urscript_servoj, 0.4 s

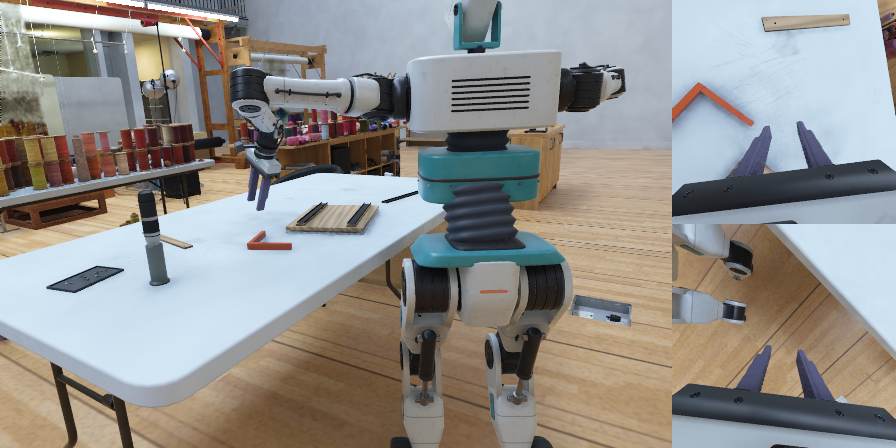R joints 93 41 -101 116 -91 80 -19, 393 -147 107, 0 1 -100, 100 6 0, 46. L joints 73 116 -91 116 -112 57 143, 291 623 106, 27 30 -91, 68 62 40, 47. Torso joints 339. Base. Camera -1108 286 409, 96 6 -26, 5 -100 -5
servoj([1.6312, 0.7163, -1.7690, 2.0227, -1.5953, 1.3931, -0.3323]) # right
rq_move(163) # right
servoj([1.2679, 2.0226, -1.5931, 2.0331, -1.9548, 0.9979, 2.4933]) # left
rq_move(161) # left
set_torso([0.339])
set_base([0.000, 0.000, 0.0000])

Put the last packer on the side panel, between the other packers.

servoj([1.6370, 0.7162, -1.7655, 2.0237, -1.5885, 1.3986, -0.3320]) # right
servoj([1.3736, 2.1382, -1.7109, 1.8638, -1.9220, 0.8307, 2.8650]) # left
rq_move(157) # left
set_torso([0.336])
set_base([0.000, 0.000, -0.0004])
